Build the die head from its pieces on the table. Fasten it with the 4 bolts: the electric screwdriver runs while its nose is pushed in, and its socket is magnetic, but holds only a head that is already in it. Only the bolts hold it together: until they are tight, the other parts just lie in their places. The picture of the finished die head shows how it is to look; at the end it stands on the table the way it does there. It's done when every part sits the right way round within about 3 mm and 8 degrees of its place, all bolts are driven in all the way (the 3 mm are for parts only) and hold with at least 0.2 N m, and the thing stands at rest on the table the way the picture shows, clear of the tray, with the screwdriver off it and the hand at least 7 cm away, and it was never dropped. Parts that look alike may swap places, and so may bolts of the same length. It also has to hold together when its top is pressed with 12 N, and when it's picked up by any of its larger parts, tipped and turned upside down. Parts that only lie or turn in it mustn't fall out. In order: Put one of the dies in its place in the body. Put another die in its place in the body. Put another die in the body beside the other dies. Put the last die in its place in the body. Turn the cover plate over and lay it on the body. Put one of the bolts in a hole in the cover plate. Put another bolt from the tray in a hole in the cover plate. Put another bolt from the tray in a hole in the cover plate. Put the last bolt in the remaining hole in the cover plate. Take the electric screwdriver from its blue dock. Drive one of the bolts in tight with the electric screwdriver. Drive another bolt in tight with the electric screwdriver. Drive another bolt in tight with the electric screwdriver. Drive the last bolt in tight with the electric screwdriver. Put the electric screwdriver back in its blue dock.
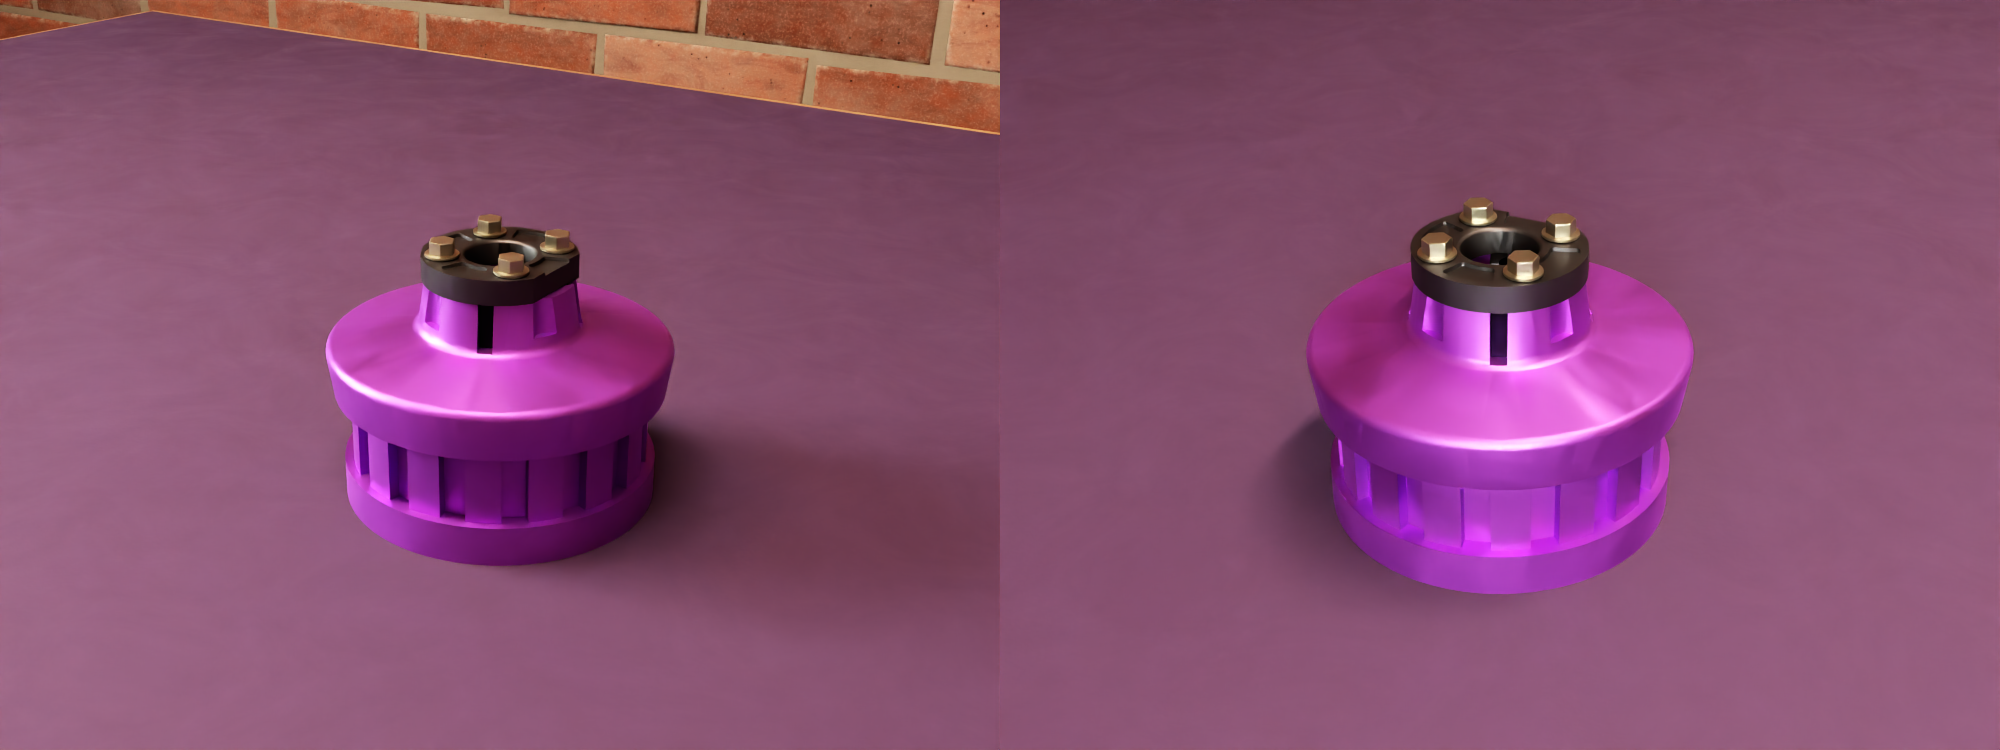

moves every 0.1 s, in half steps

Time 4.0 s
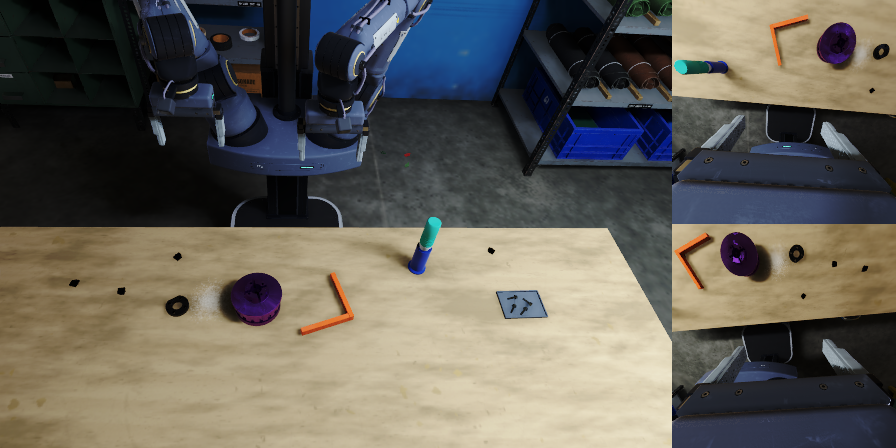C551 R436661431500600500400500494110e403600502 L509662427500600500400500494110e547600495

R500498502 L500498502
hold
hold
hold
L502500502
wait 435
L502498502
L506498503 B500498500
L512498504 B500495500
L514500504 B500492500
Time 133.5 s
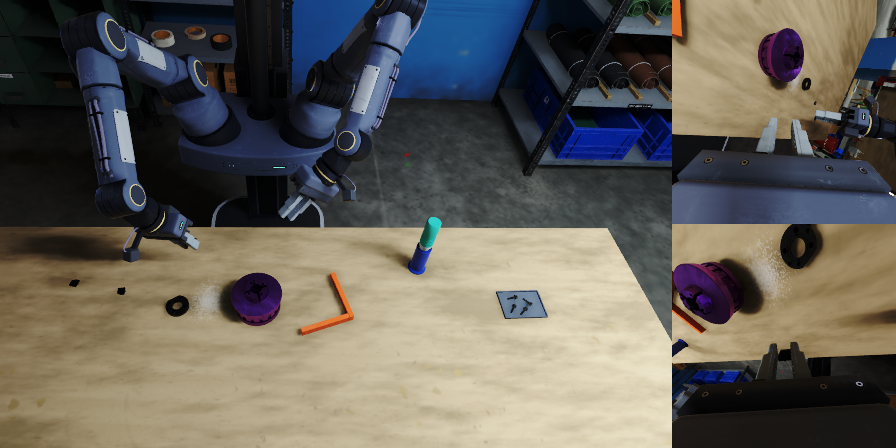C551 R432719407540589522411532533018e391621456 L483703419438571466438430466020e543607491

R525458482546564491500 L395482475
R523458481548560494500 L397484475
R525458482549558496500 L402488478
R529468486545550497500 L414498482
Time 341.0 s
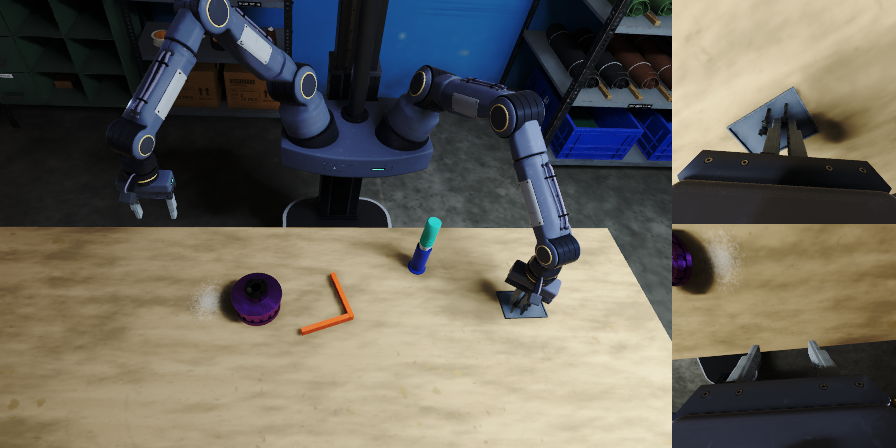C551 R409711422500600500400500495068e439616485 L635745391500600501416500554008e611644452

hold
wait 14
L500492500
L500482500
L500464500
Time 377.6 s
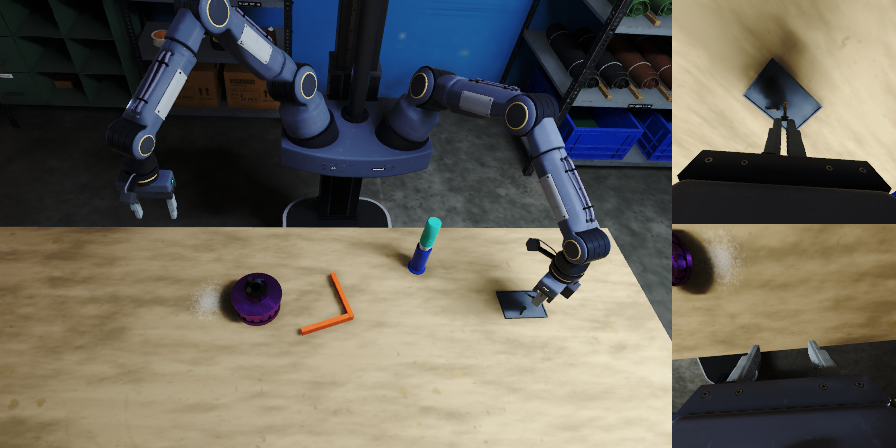C551 R410711422500600500400500495068e439616485 L643734387498600500573502568007e621645456

L434432498500450516500
L415438497501440520500
L407444500504432525500
L404446504506430525500
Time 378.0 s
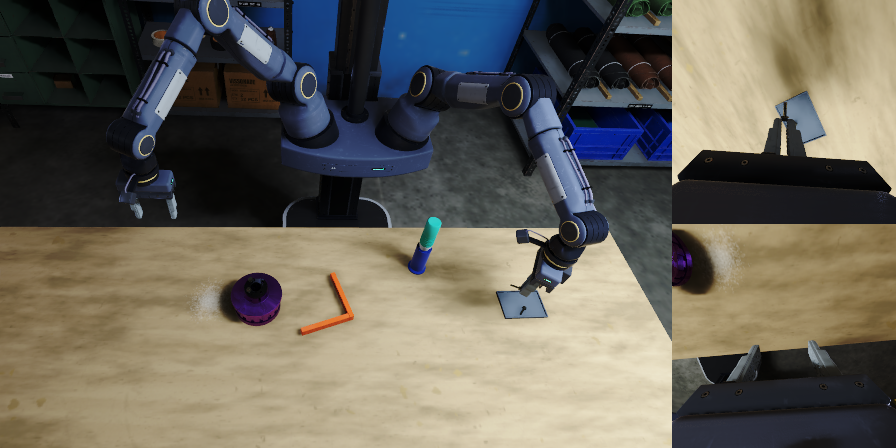C551 R409711422500600500400500495068e439616485 L627721386486599497540509591007e616635459

L404444506510428528500
L405444502512428528500
L409448498516430529500
L405452498518432529500
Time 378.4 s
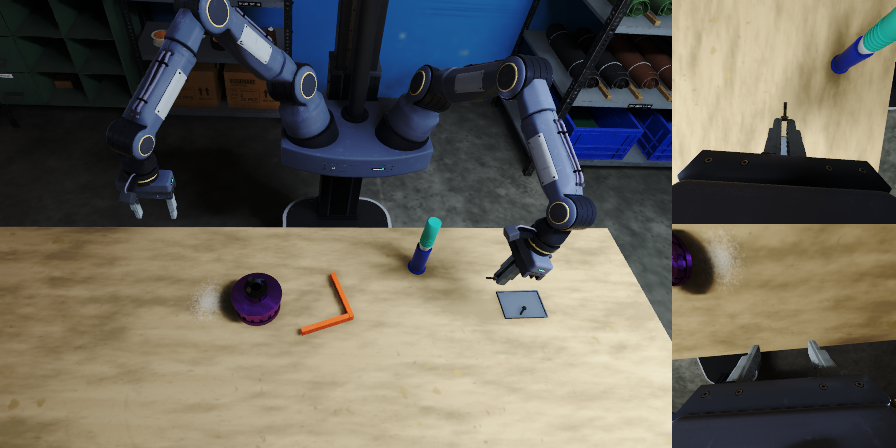C551 R409711422500600500400500495068e439616485 L608710386470595493489504599007e611628463

L403462497520432531500
L403472497524434530500
L403480497527434532500
L404486495528436531500
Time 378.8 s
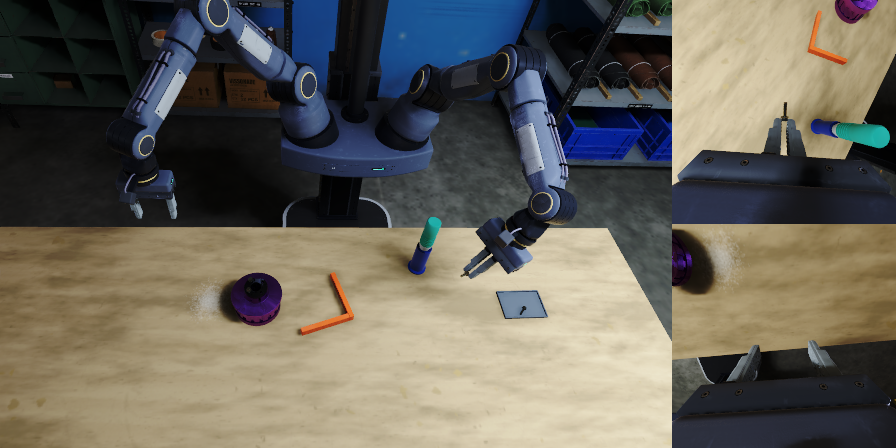C551 R409711422500600500400500495068e439616485 L587704385454588490446481582007e606624464

L406492496529438533500e471496494
L405494498533440533500
L407494500537442534500
L409494500538444532500
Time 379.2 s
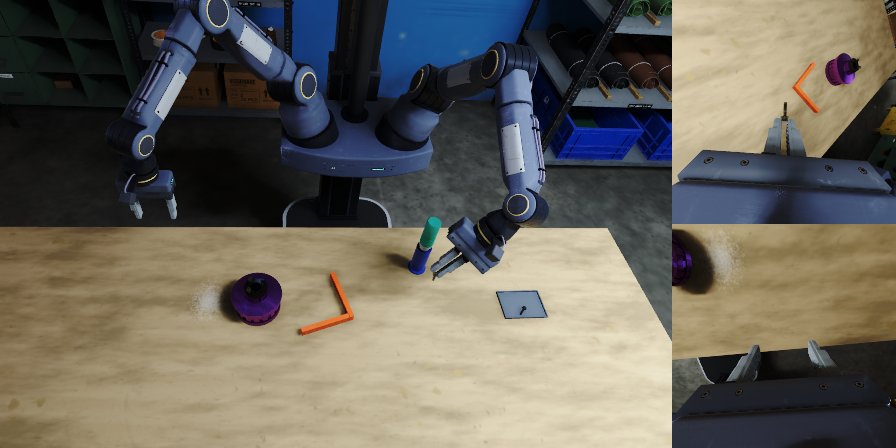C551 R409711422500600500400500495068e439616485 L568703384440579487426451546007e601623463

L405498500541444535500
L407498498543448535500
L405496498545450535500
L407490498545452535500
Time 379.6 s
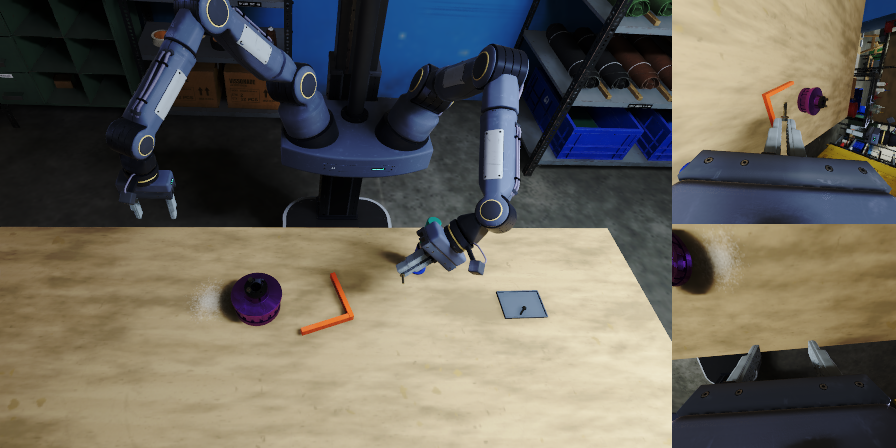C551 R409711422500600500400500495068e439616485 L548702383428567484432427498007e596624461

L407490500549454536500
L409492502551456538500
L409496502553458538500
L413496501553462536500
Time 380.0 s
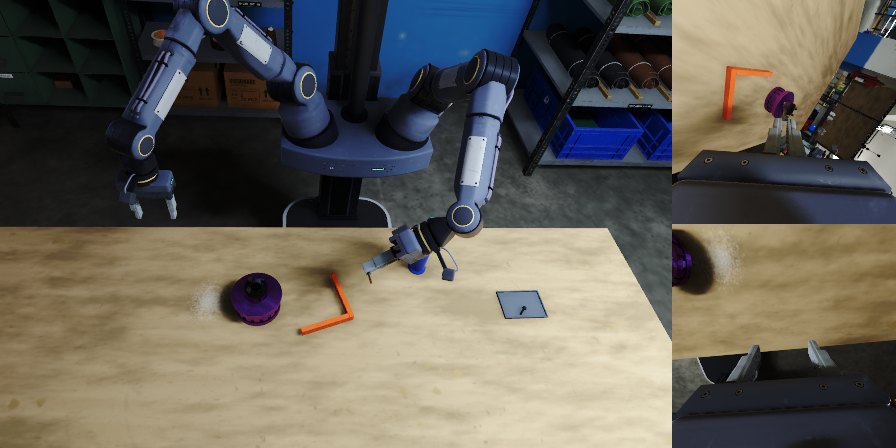C551 R409711422500600500400500495068e439616485 L529701383418554481460422453007e592626458

L411496503557464539500e468522481
L409496502557466539500
L409498500557468537500
L407496498557472537500
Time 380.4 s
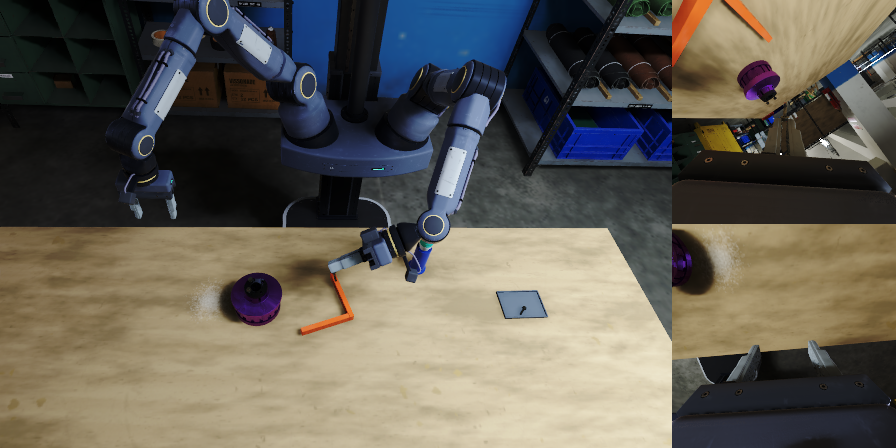C551 R409711422500600500400500495068e439616485 L510701383410539479494443418007e585631454

L411496497561476540500
L417502498559480539500
L419510498551484534500
L422520496544486529500
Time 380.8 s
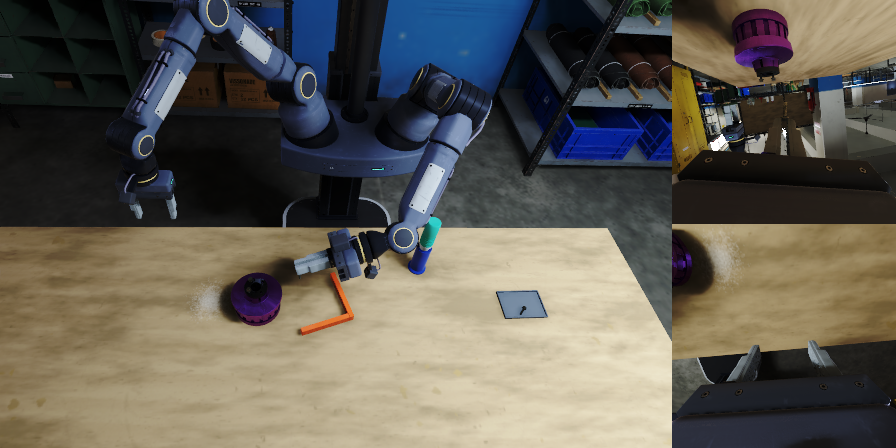C551 R409711422500600500400500495068e439616485 L492702382405523478518482403007e579641449

L428530493532490519500
L438538493518494513500
L448540494507498505500
L460540496
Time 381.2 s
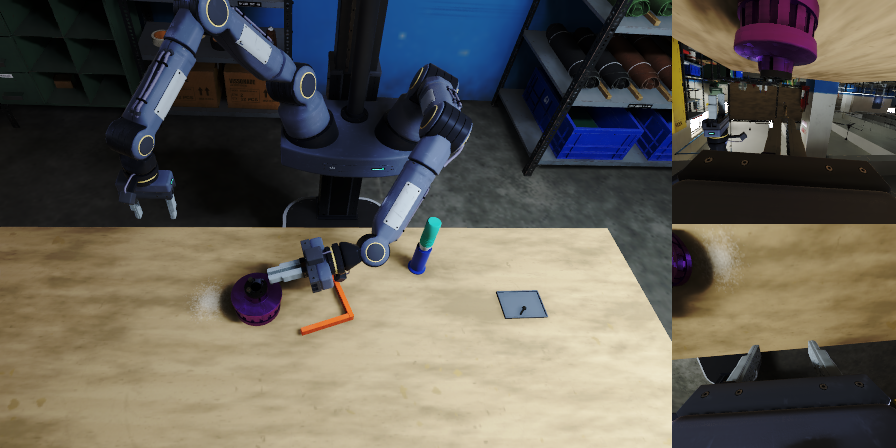C551 R409711422500600500400500495068e439616485 L478709380404517477523500403007e571652445

L474532498
L484524500
L492514499
hold
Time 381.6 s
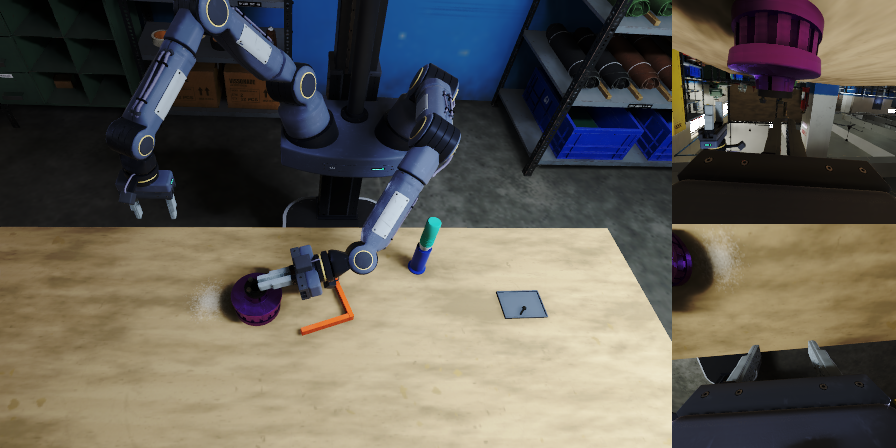C551 R409711422500600500400500495068e439616485 L473715379404518477523500403007e568658444

L502500502
L502500502
hold
hold
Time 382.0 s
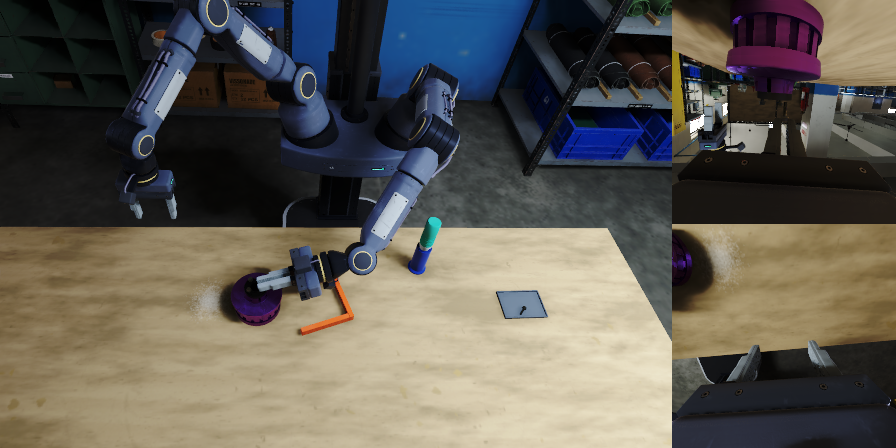C551 R409711422500600500400500495068e439616485 L473715379404518477523500403007e567659444

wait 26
L502496502498500502500
L501496504496500501500
L501498506496500501500
L501498506496500501500
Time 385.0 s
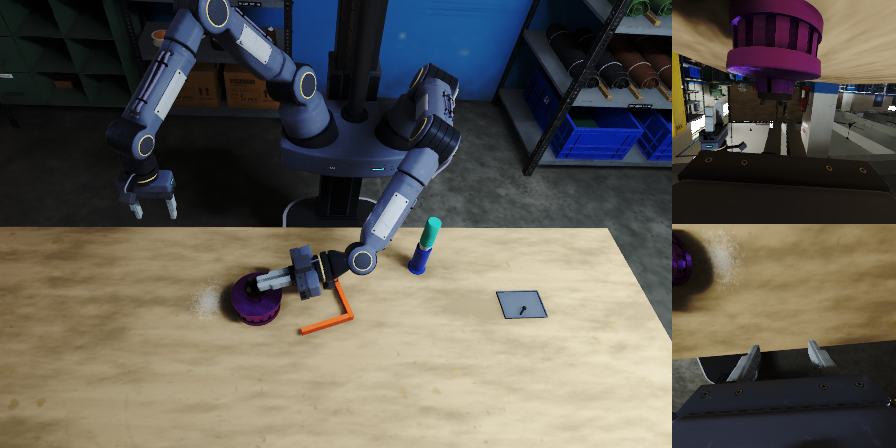C551 R409711422500600500400500495068e439616485 L473715380404517477523498403007e568659444

L501498504496500501500
L502500502496500499500e492502501
L500502502
L500504502
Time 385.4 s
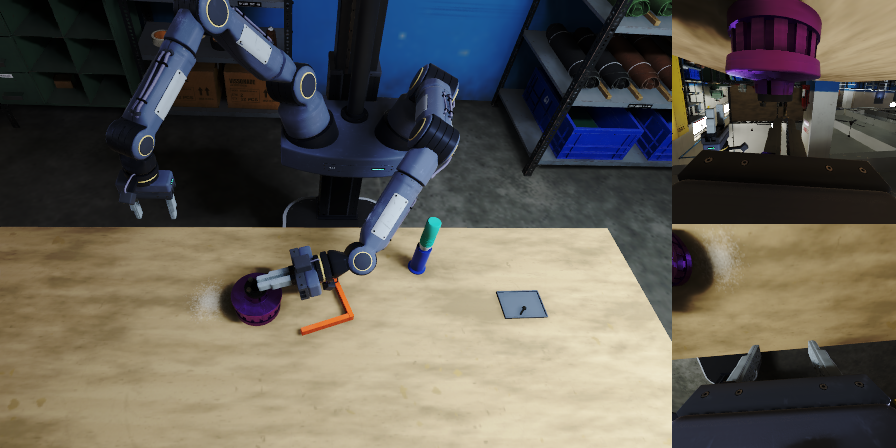C551 R409711422500600500400500495068e439616485 L473716380404516476523495403007e567659444

L502506502
L504506501
L502498502500500500500
hold
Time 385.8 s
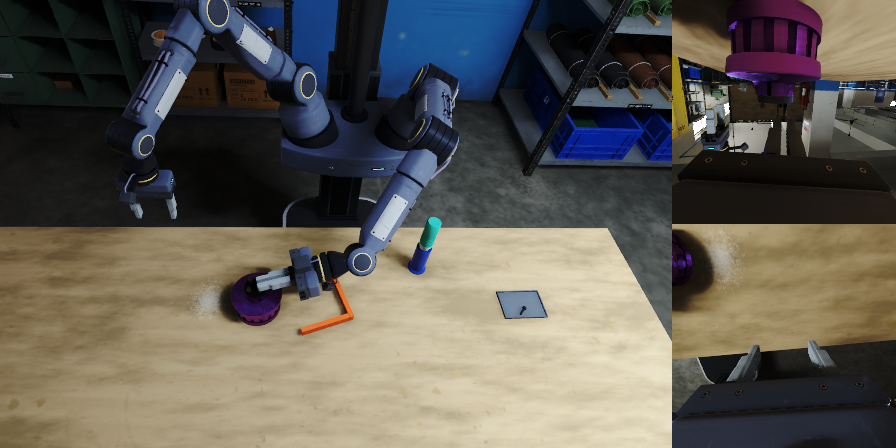C551 R409711422500600500400500495068e439616485 L473716380404515476523496403007e567660444

hold
L504498501
hold
hold
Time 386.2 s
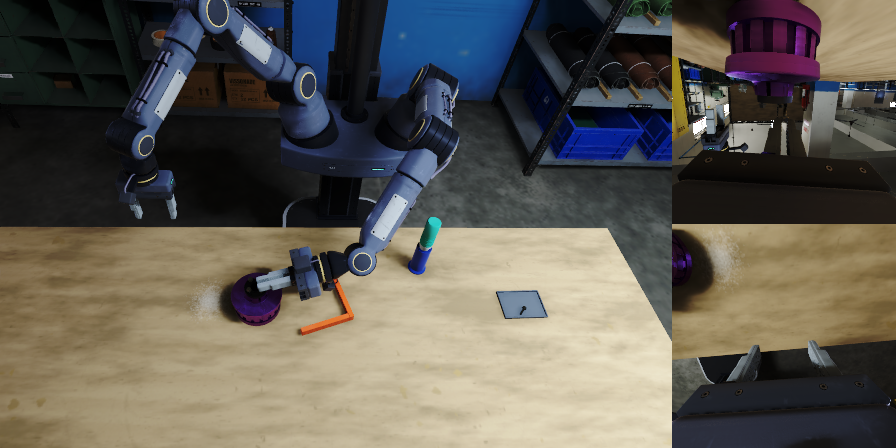C551 R409711422500600500400500495068e439616485 L473716380404516476523496403007e567660444

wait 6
L503498505
hold
L504498503
L502500500
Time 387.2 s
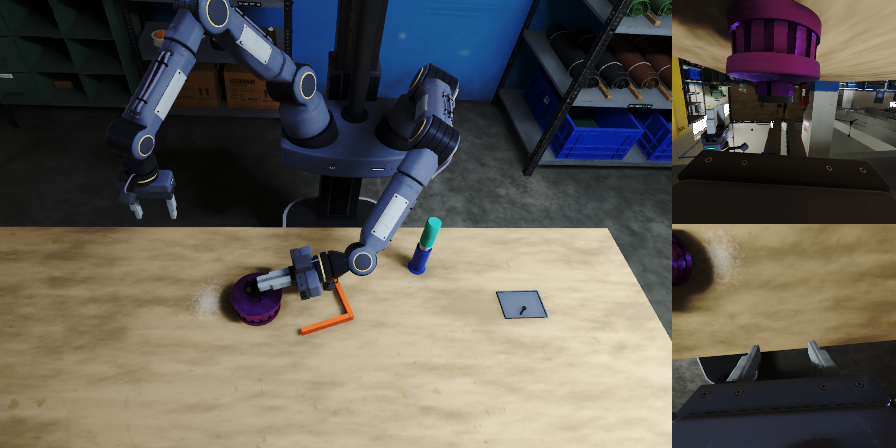C551 R409711422500600500400500495068e439616485 L473716380404516476523496403007e568659444

hold
L502500502
hold
L502498502
hold
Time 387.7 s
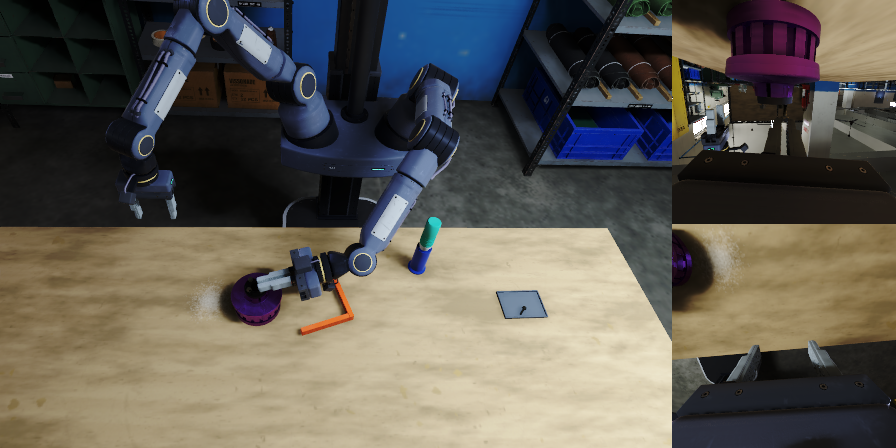C551 R409711422500600500400500495068e439616485 L473717380404516476523496403007e568660444

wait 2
L502498502
L502500502
hold
L502502502
L502504502
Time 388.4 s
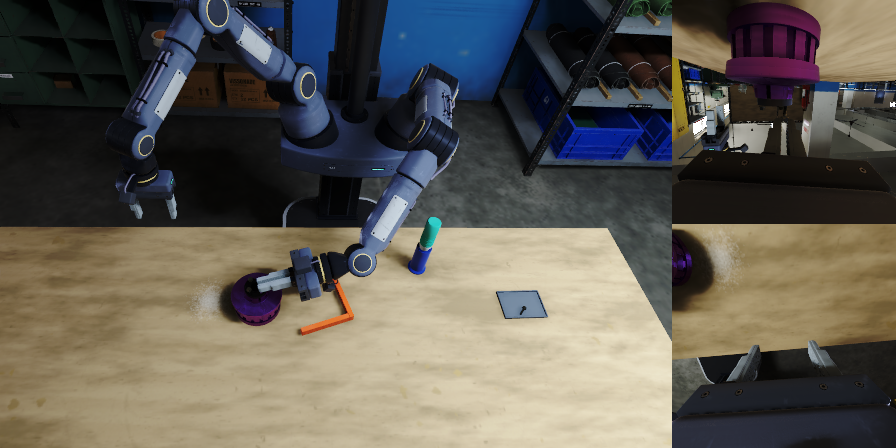C551 R409711422500600500400500495068e439616485 L473717380404516476523496403007e567660444

L501508504
L501508504
L501508504
L501506504
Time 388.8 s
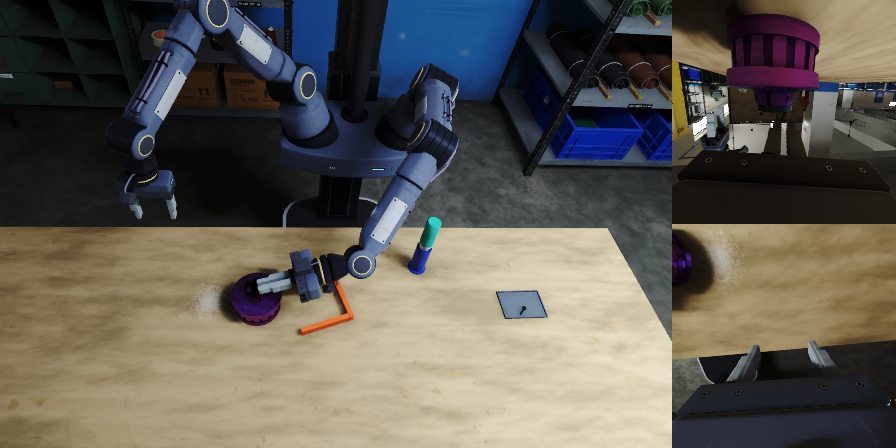C551 R409711422500600500400500495068e439616485 L473719380404516476523495403007e567662443

L501504504
hold
hold
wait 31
L501500504500500500514
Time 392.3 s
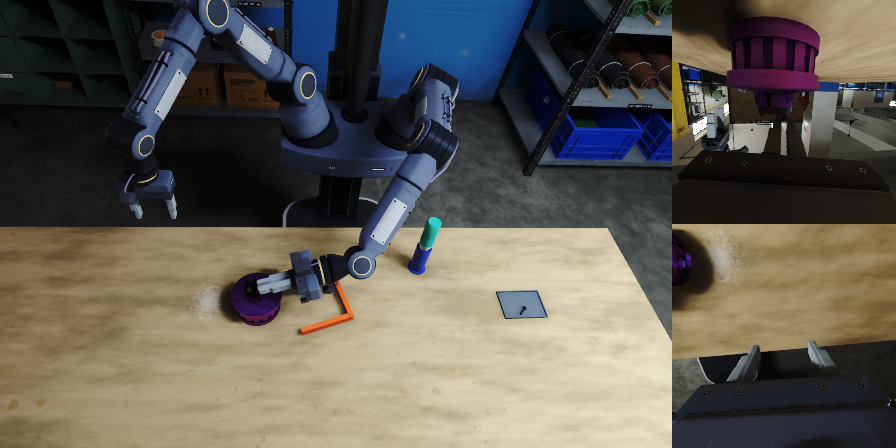C551 R409711422500600500400500495068e439616485 L473719380404516476523495403007e567662443

L501500504500500500507
hold
hold
hold
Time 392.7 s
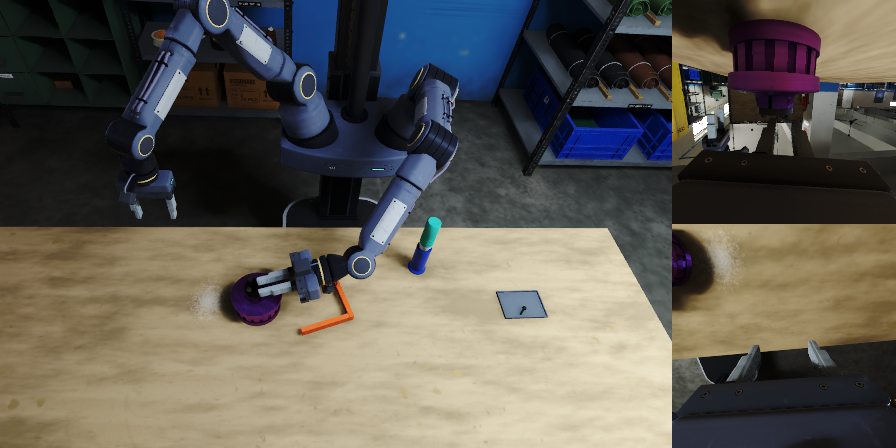C551 R409711422500600500400500495068e439616485 L473720380404516476523495403021e567662443

hold
hold
hold
L504494503
L507488505
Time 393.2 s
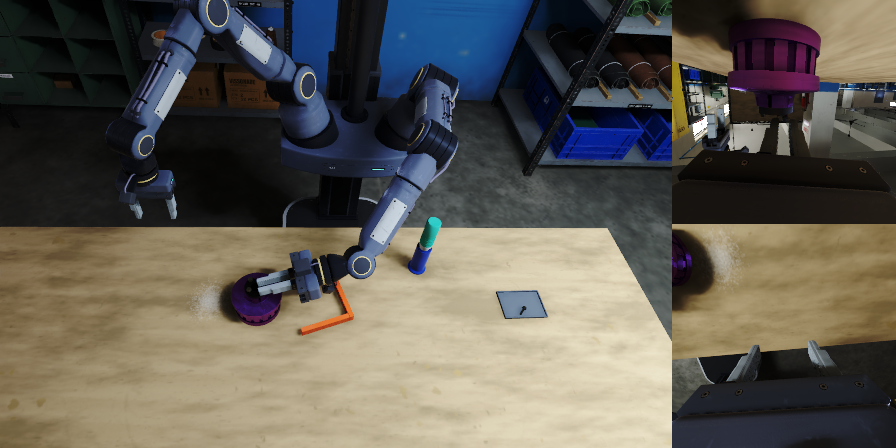C551 R409711422500600500400500495068e439616485 L473720380404516476523495403014e568662443

L515478506
L527464510
L541446512498500500518
L549432511
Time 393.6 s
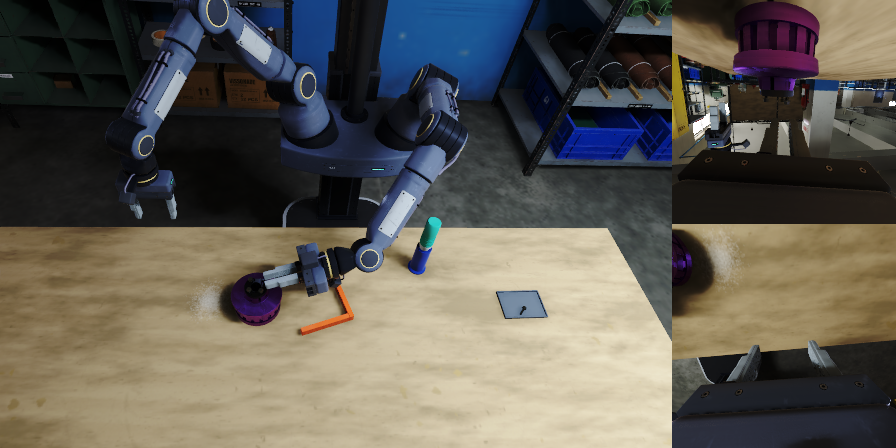C551 R409711422500600500400500495068e439616485 L478713382404516476524495403014e572655444

L557430509493502495500
L567444510486504486500
L580464508477506476500
L592482506470510469500e528440531
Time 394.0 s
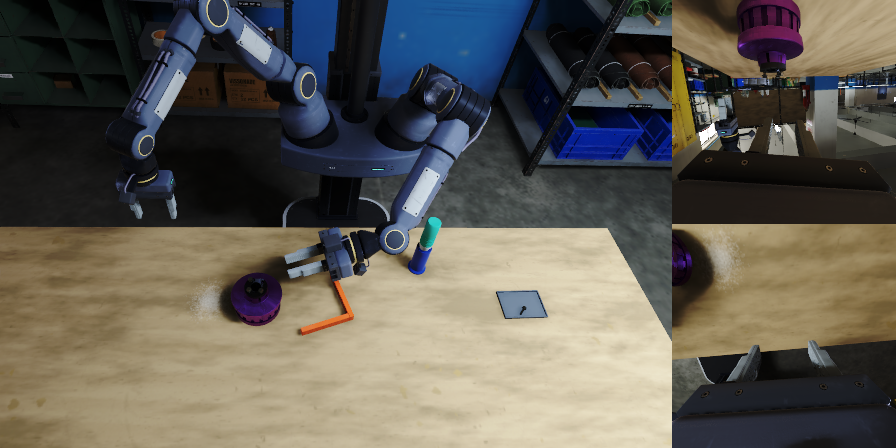C551 R409711422500600500400500495068e439616485 L491702383405522476521484404032e581640449

L602494505465514464500
L604502506463516462500
L608504506461518462500
L610504509462522460500
